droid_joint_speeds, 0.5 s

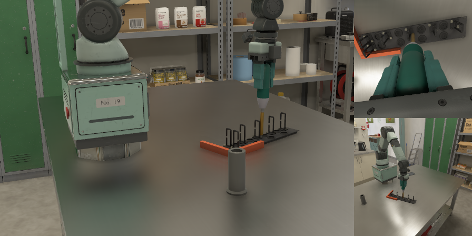R joints 13 39 7 107 -9 37 67, 458 -99 175, -4 -1 -100, 92 38 -4, 36. Camera -203 -1332 449, 29 92 -26, 95 -31 -3

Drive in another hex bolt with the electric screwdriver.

[0.00, 0.02, -0.01, 0.00, 0.00, -0.02, 0.00, 0.72]
